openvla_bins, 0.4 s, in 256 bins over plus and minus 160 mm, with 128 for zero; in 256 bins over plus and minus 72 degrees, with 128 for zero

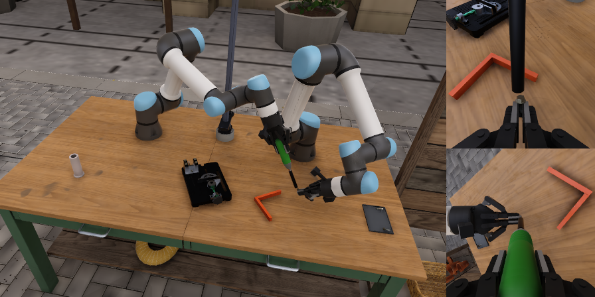R 234 -4 1318, 38 88 29, -72 9 68, 33. L 331 179 1364, -66 21 72, 58 -47 66, 4. Camera 1048, 3 -80 -60

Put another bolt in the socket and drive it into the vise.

128 128 128 128 128 128 70 125 124 127 128 128 128 0
